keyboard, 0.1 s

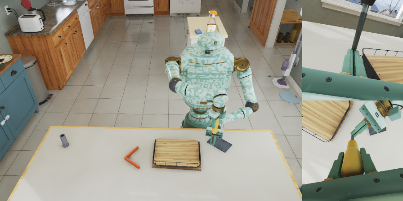R 350 1014 1080, 0 100 0, 75 0 66, 34. L 353 1191 1090, -33 6 -94, -94 0 33, 2. Base. Camera 1305, -2 60 80, 100 4 0

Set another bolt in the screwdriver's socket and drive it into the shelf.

R> d1 r1 x34
